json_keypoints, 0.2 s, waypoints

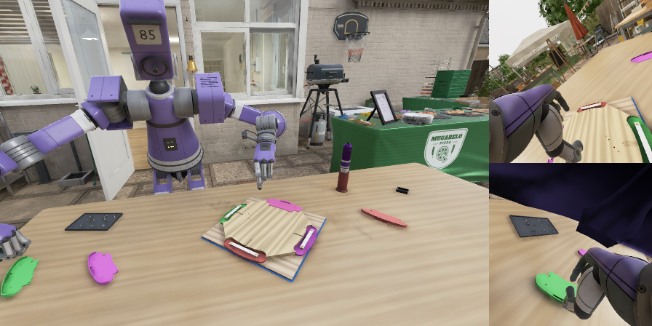R 494 -376 52, 1 -2 -100, -24 97 -2, 4, tips 17 33 107, 18 61 108, 6 44 74, -10 40 66. L 431 303 142, 24 -9 -97, -91 32 -25, 41, tips 15 -8 118, 15 -86 119, 6 -43 74, -10 -40 66. Base. Camera 1048 123 464, -91 19 -36, 22 98 -3
{"right": {"points": [492.8, -374.0, 172.2, 496.8, -388.0, 52.5, 491.2, -364.9, 52.0], "thumb": [17.3, 33.3, 106.5], "index": [18.2, 60.7, 107.7], "middle": [6.3, 43.6, 74.3], "ring": [-10.3, 40.5, 65.9]}, "left": {"points": [402.1, 313.6, 258.2, 402.8, 313.0, 134.4, 458.8, 293.2, 150.0], "thumb": [15.3, -8.2, 117.7], "index": [15.3, -86.0, 119.1], "middle": [6.3, -43.1, 73.7], "ring": [-10.1, -39.9, 66.0]}, "base": [0.0, 0.0, 0.000]}

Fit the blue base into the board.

{"right": {"points": [492.3, -375.9, 168.2, 496.3, -389.6, 48.5, 490.9, -367.1, 48.0], "thumb": [17.0, 33.4, 106.5], "index": [17.9, 60.2, 107.9], "middle": [6.3, 43.8, 74.4], "ring": [-10.3, 40.5, 66.0]}, "left": {"points": [401.6, 313.7, 258.8, 402.7, 312.8, 135.0, 457.9, 293.4, 150.5], "thumb": [15.2, -8.1, 117.7], "index": [15.3, -86.2, 119.1], "middle": [6.3, -43.9, 73.2], "ring": [-10.2, -39.9, 66.1]}, "base": [0.0, -0.4, 0.000]}
